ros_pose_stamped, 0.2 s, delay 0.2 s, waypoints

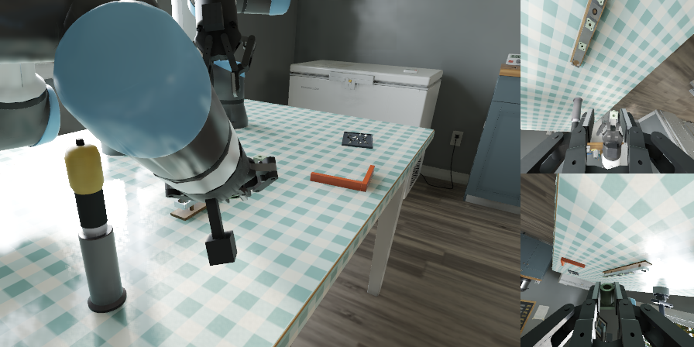R 593 -256 142, -30 72 -62, -82 -53 -22, 19. L 444 -92 245, 36 -35 -86, 84 53 13, 38. Camera 843 -585 342, -49 78 -39, 84 54 3
right_pose: {position: {x: 0.5927, y: -0.2557, z: 0.1417}, orientation: {x: -0.811, y: 0.390, z: 0.326, w: 0.289}}
right_gripper: {position: 0.0186}
left_pose: {position: {x: 0.4441, y: -0.0915, z: 0.2450}, orientation: {x: 0.482, y: 0.836, z: -0.066, w: 0.252}}
left_gripper: {position: 0.0377}

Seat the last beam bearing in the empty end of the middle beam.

right_pose: {position: {x: 0.5355, y: -0.1853, z: 0.1493}, orientation: {x: -0.785, y: 0.393, z: 0.377, w: 0.295}}
right_gripper: {position: 0.0090}
left_pose: {position: {x: 0.4443, y: -0.0913, z: 0.2453}, orientation: {x: 0.482, y: 0.836, z: -0.067, w: 0.253}}
